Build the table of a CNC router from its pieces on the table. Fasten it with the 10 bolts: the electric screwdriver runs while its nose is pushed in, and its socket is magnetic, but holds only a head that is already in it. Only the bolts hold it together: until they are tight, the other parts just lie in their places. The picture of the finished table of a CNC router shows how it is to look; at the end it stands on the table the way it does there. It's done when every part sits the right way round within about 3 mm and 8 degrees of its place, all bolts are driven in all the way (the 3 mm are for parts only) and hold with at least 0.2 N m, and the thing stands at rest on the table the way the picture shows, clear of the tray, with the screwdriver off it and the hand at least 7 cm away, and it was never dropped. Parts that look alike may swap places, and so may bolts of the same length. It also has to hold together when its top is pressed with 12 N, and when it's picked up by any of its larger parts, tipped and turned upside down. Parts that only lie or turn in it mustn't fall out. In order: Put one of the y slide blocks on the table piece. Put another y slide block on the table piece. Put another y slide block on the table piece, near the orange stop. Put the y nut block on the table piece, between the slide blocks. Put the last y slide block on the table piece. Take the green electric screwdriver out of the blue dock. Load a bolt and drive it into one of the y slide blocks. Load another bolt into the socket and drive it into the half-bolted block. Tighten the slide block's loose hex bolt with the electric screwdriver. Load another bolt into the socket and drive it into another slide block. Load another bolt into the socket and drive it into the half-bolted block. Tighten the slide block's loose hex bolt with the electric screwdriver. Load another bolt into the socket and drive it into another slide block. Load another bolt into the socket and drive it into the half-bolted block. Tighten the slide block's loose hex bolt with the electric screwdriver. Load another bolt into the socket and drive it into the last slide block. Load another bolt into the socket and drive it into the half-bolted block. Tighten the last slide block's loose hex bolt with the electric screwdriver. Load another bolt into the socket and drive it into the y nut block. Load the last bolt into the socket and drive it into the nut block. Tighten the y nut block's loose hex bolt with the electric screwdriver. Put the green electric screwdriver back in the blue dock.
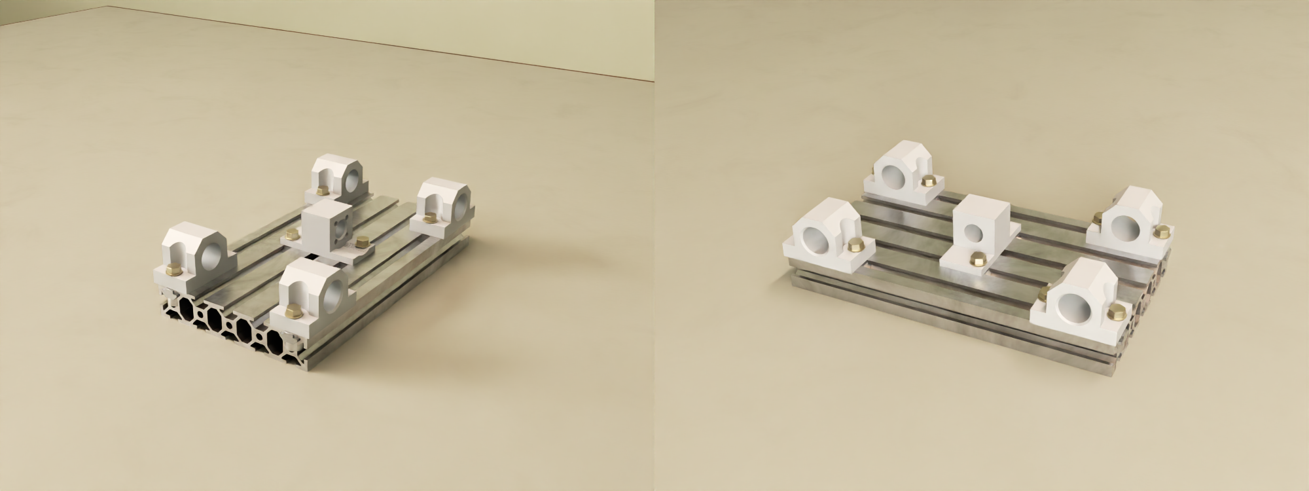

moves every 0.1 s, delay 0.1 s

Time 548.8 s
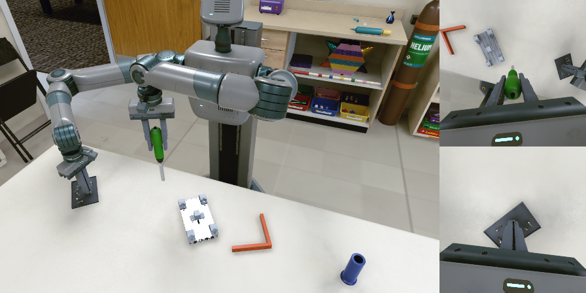C539 R374716455499600501457500410003e344640533 L452653444499600499400499491036e534591419

R501501501
R501502501
R501502501
R502502501
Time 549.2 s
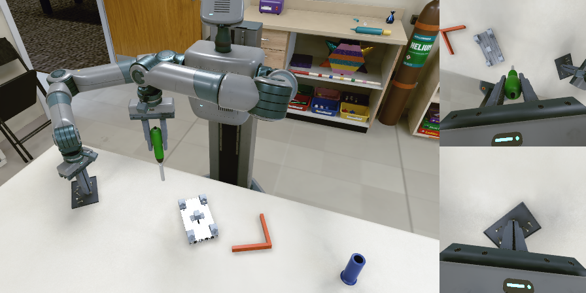C539 R374717455499600501457500410003e344640533 L452653444499600499400499491036e534591419

R502501501
R502501501
R501499501
hold
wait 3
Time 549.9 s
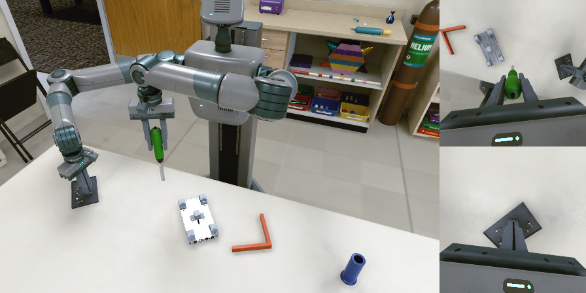C539 R374718455499600501457500410003e344640533 L452653444499600499400499491036e534591419

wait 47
R501499500500500500514
R502499500500500500507
hold
hold
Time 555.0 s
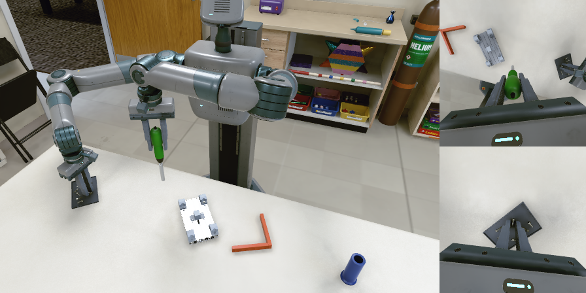C539 R374718455500600501457500410009e344640533 L452653444499600499400499491036e534591419

R501497501
R500493501
R498488501
R495486502
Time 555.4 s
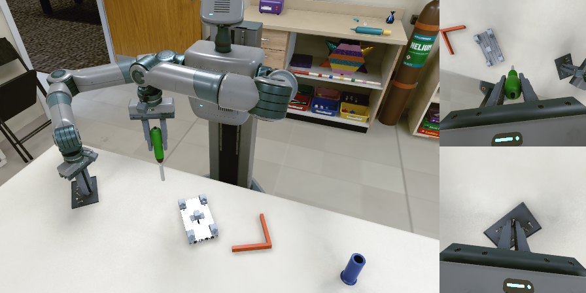C539 R374716455500600501457500410009e344640533 L452653444499600499400499491036e534591419

R492486504
R493490504
hold
hold
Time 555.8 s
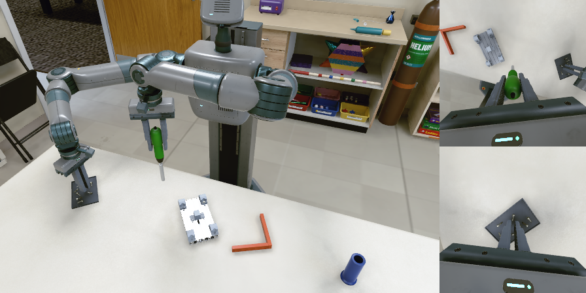C539 R372713456500600501457500410009e344638535 L452653444499600499400499491036e534591419

R500498501
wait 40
R502500500
R503501500
R504502500500499500500
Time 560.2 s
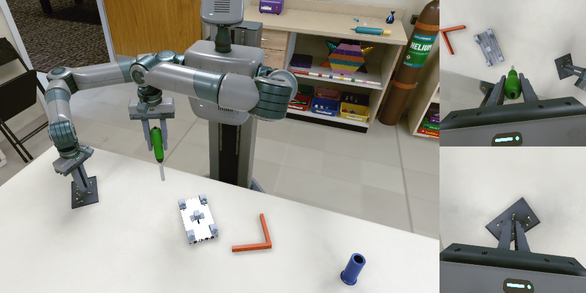C539 R372713456500600501457500410009e344638535 L452653444499600499400499491036e534591419

R504502500
R504503500500498500500
R504503500500498500500
R504504500500498500500
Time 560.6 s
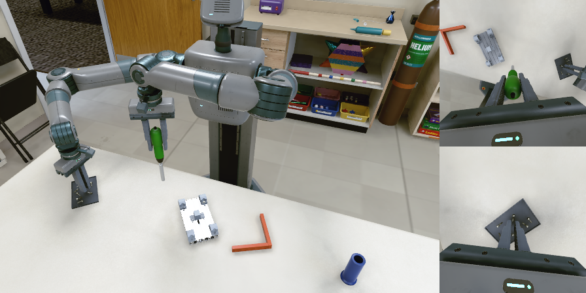C539 R373715456500600501459501409009e344639535 L452653444499600499400499491036e534591419

R504504499
R503505500
R502505500500499501500
R502505500
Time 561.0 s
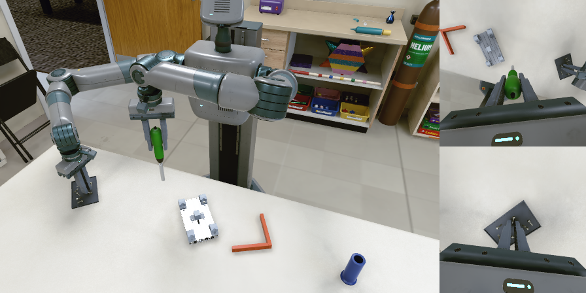C539 R373717455500600501460501408009e344640534 L452653444499600499400499491036e534591419

R502505500
R502504501
R502503501
hold
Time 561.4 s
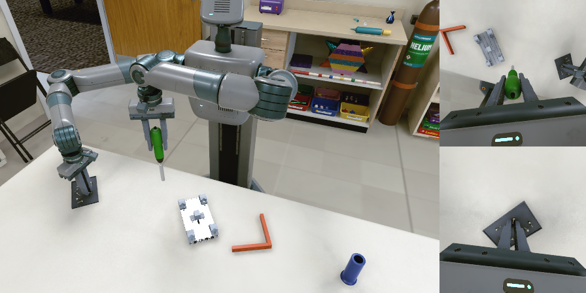C539 R374718455499600501461500408009e344641534 L452653444499600499400499491036e534591419

R501500501
R501500501499500500490
hold
hold
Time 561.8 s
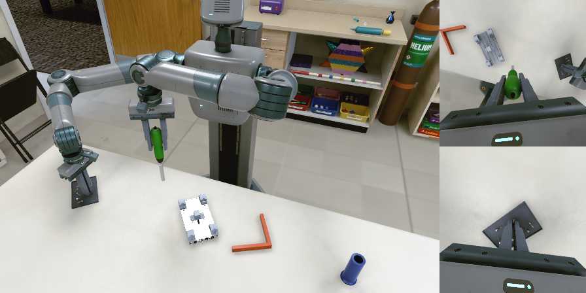C539 R374719455499600500461500408003e344641534 L452653444499600499400499491036e534591419

R501499501500500500500
hold
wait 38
R501496500
R501490500
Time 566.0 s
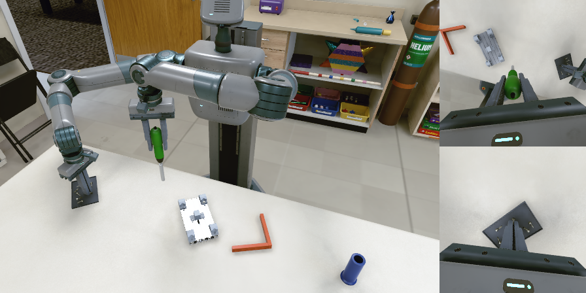C539 R374719455499600500461500408003e344641534 L452653444499600499400499491036e534591419

R504481499499500499500
R510471498498500496500
R521470496496500491500
R535477494493500485500
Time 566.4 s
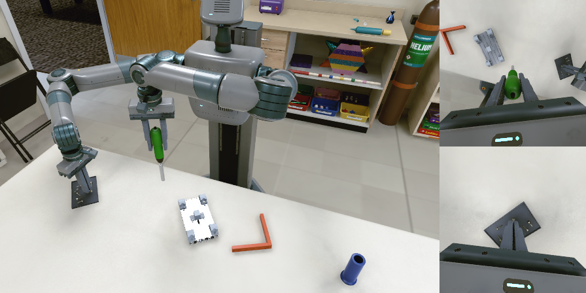C539 R375713455502600499461500408003e344639535 L452653444500600499400499491036e534591419

R549487492490501478500
R562492491487501472500e498509517
R570494490486501468500
R575495490485501466500
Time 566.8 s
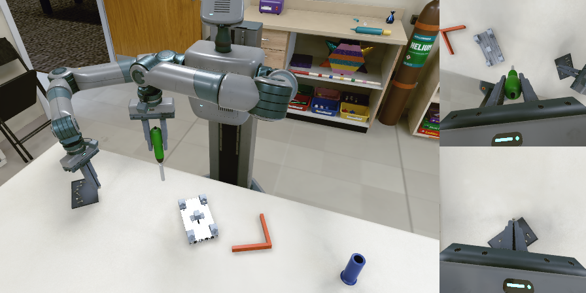C539 R391709452525596489460499408003e343641540 L452653444499600499400499491036e534591419

R577495489484501465500
R578494490483501464500
R578492490483501464500
R576490491484501464500
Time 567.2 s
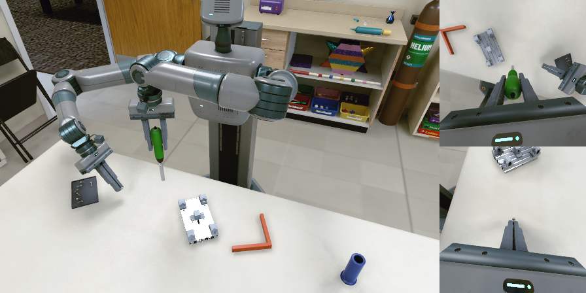C539 R415708449558577474460499409003e343649545 L452653444499600499400499491036e534591419

R574490491484501464500e509541504
R571491491485502465500
R564492491486502468500 L502499500
R555493493487502472500 L502500500
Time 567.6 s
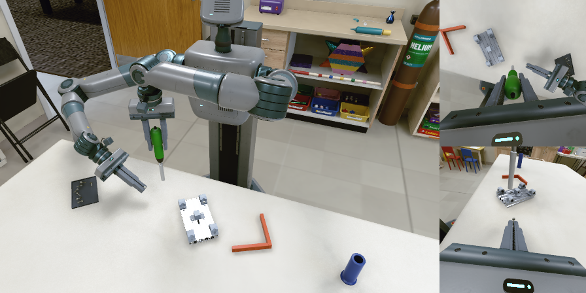C539 R438705446582545464459500409003e347662546 L452653444499600499400499491036e534591419

R542494494490502478500 L502504500
R529495496493502484500 L502509500
R519496498495501490500 L502513500
L502514500
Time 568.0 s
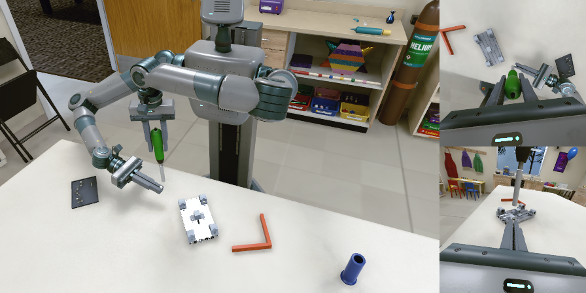C539 R451703444589521459458501409003e352676546 L452655444500600499400499491036e534592418

L502511500
L502507500
R502499500500500499500
hold
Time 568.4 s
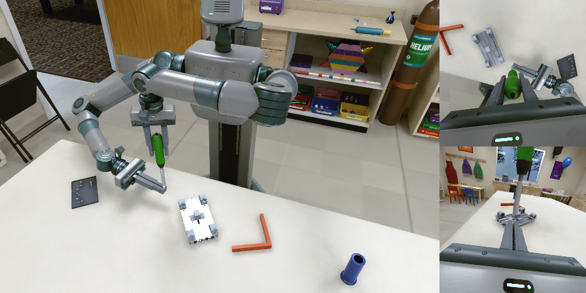C539 R453703444589517458458500409003e353678546 L452659444499600499400499491036e534594418

hold
R501499501 L501498501
hold
hold
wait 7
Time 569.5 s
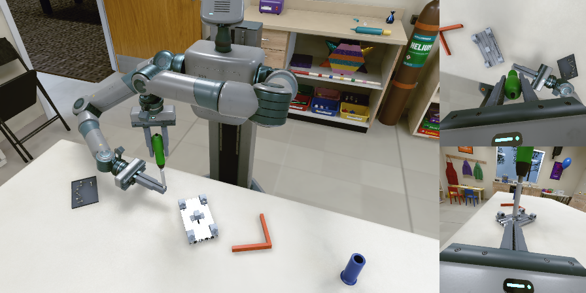C539 R453703444589516458458501409003e353679546 L452659444499600499400499491036e534594418

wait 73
L501500501
L501502501
L501505501
L501507501
L501509501
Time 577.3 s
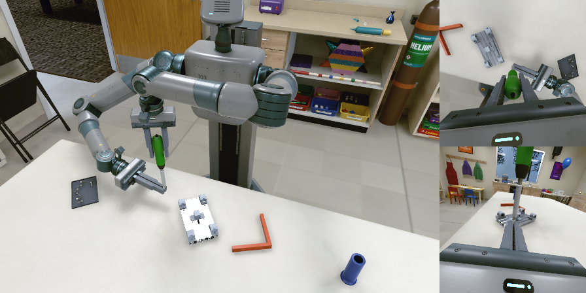C539 R453703444589516458458501409003e353679546 L452661444500600499400499491036e534595417

L500510501
L500510501
L501507501
L501504501
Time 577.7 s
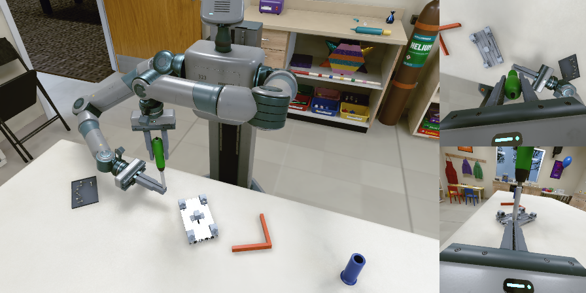C539 R453704444589518458457501410003e353678546 L452663444499600500400499491036e533597417

L501502501
hold
L500502502
L500501502
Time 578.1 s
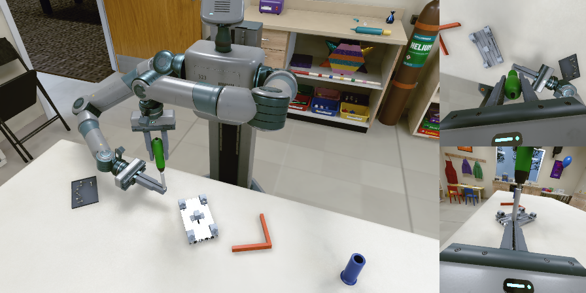C539 R453703444589517458457501410003e353678546 L452663444500600500400500491036e533597417

L500499502
L501498501
L502497501
hold
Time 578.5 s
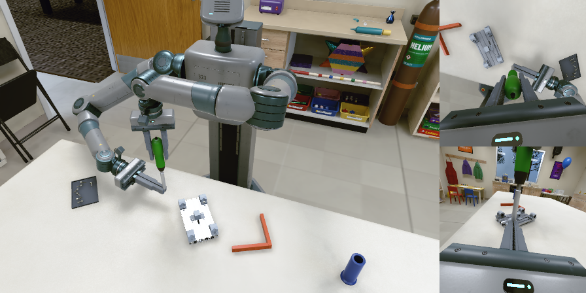C539 R453703444589517458457501409003e353678546 L452663444500600499400500491036e532596417

hold
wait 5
L501498500
hold
hold
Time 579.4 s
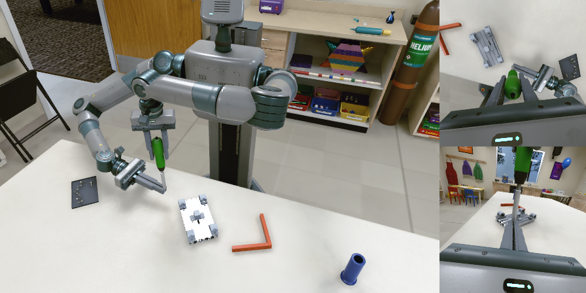C539 R453703444589516458457501409003e353679546 L452663444500600499400500491036e533596417

hold
hold
L501497500
L501496500
L501495500
R501499501 L501498501
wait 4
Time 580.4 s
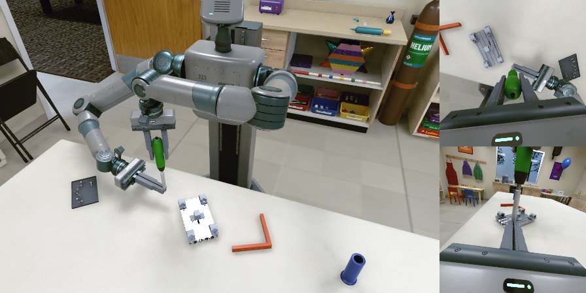C539 R453703444589516458457501409003e353679546 L452663444500600500400500491036e533596417

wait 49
R502499500500500500514
R502499500500500500513 L501498500
hold
hold
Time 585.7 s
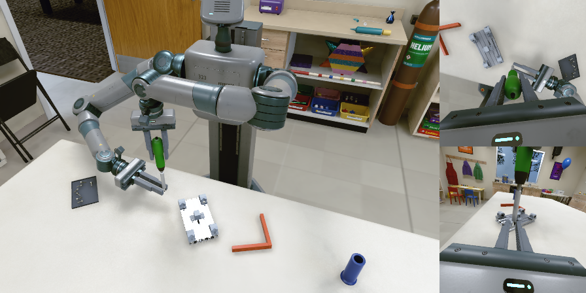C539 R453703444589516458458501409016e353679546 L452663444499600499400499491036e533596417

hold
L501494501
R501499501 L501488501
L501479501
R501499501500500500494 L502474500
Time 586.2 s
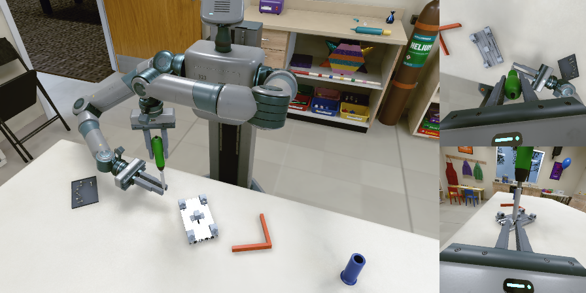C539 R453703444589516458457501409016e353679546 L452659444499600499400499491036e533595417

R504499499500500501500 L508476494
R508498496500499502500 L517484488
R517497490501497505500 L529493478
R526496484502496508500 L539501470
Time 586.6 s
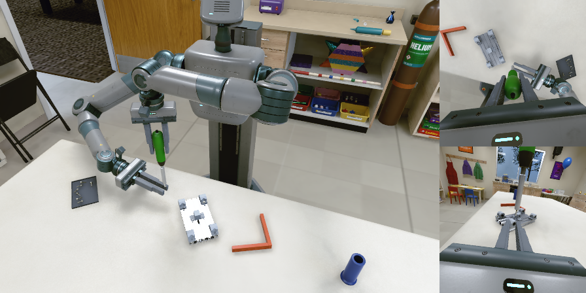C539 R455703443590518459458500409010e353678544 L455655441499600499400499491036e538593417

R534495478503495511500 L547505463
R540495474504493512500 L550508460e553513489
R543494471504492513500 L552509460
R545495470505492513500 L552509460
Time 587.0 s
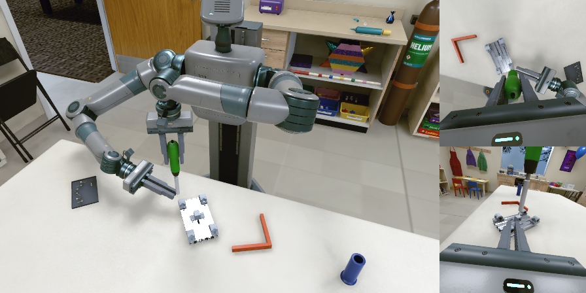C539 R466701435590529466465499406009e355672525 L470657428499600500400499491036e555597413

R545494471505492513500e521465423 L553509459
R543495471504492513500 L552509459
R536497476504493511500 L552508459
R529501481503494509500 L551507461e548513502
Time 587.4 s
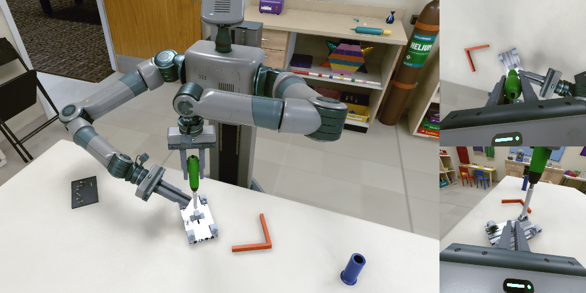C539 R481700425587544477475500403009e362662502 L489661413499600500400499491036e572602412

R519507488 L542512468
R510514494 L532518477
R504517499 L519522486
R501515500 L509521493
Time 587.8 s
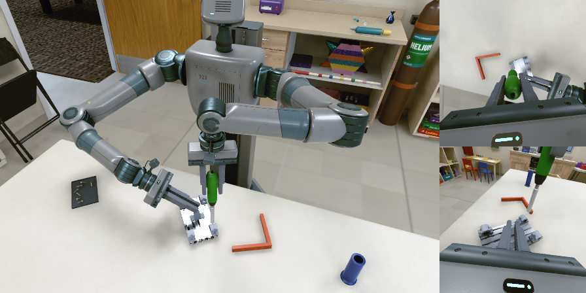C539 R484704422586547480477501403009e366661495 L498666406499600500400499491036e583607413

R501509501 L503515498
hold
hold
hold
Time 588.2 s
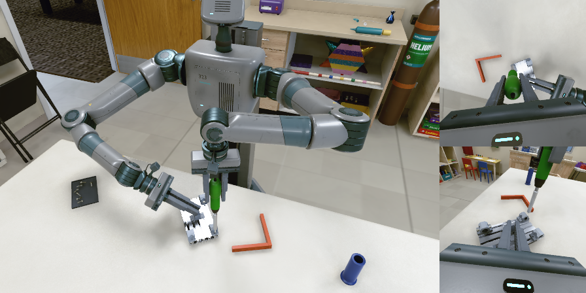C539 R485706422586547480477500403009e367663495 L499670405499600499400499491036e584609412

hold
hold
hold
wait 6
R500503502
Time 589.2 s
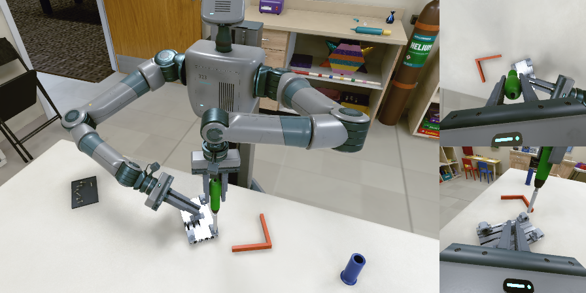C539 R485706422586546479477500403009e367663495 L499670405499600499400499491036e584609412

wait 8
R500504501
hold
hold
hold
hold
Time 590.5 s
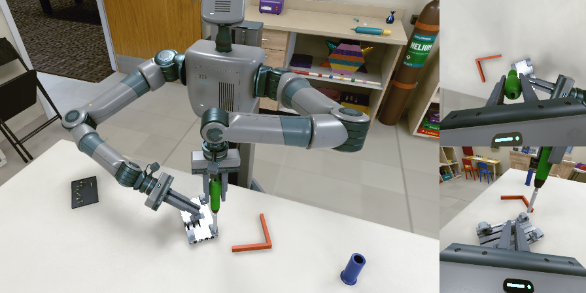C539 R485706422586546479477500403009e367663495 L499670405499600499400499491036e584609412

hold
hold
hold
hold
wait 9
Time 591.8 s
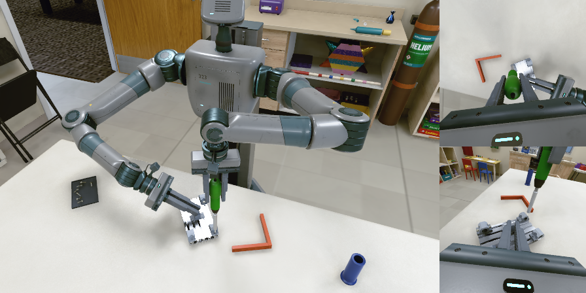C539 R485706422586546479477500403009e367663495 L499670405499600499400499491036e584609412

hold
hold
hold
hold
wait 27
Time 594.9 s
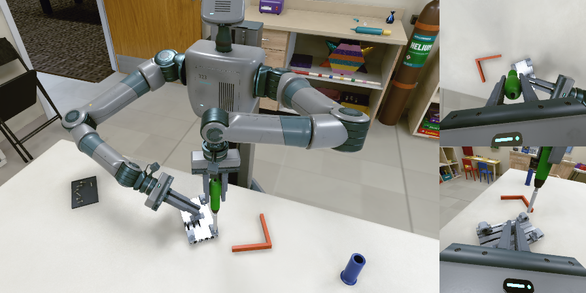C539 R485706422586546479477500403009e367663495 L499670405499600499400499491036e584609412

hold
hold
hold
hold
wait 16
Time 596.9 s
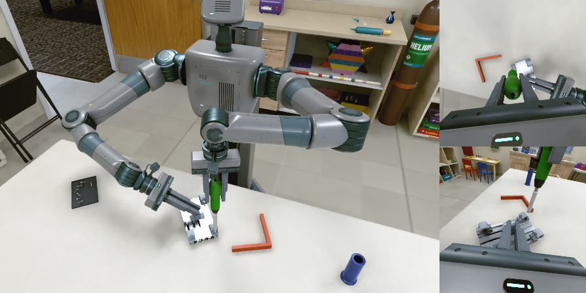C539 R485706422586546479477500403009e367663495 L499670405499600499400499491036e584609412

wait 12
L500498500
L500499500
L500501500
L500503500
